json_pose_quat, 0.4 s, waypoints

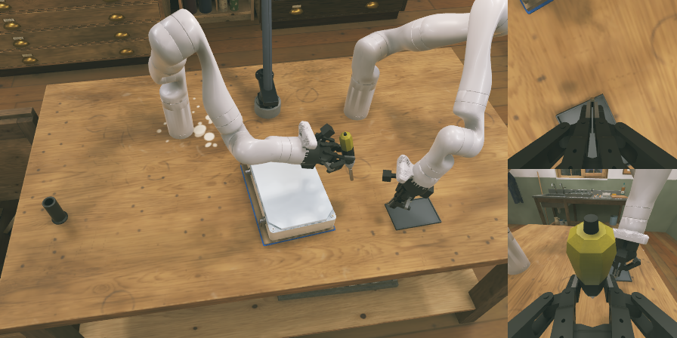R 422 147 211, -8 94 -34, 100 9 2, 32. L 506 312 53, -10 -23 -97, -92 38 0, 2. Camera 1148 -213 1131, -61 8 -79, 14 99 0
{"right": {"position": [0.422, 0.147, 0.211], "rotation": [0.419, -0.548, -0.609, -0.392], "gripper": 0.032}, "left": {"position": [0.506, 0.312, 0.053], "rotation": [0.106, 0.552, -0.824, 0.071], "gripper": 0.002}}

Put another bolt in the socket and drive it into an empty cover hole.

{"right": {"position": [0.422, 0.149, 0.206], "rotation": [0.419, -0.549, -0.608, -0.392], "gripper": 0.000}, "left": {"position": [0.478, 0.282, 0.053], "rotation": [0.212, 0.586, -0.764, 0.163], "gripper": 0.000}}
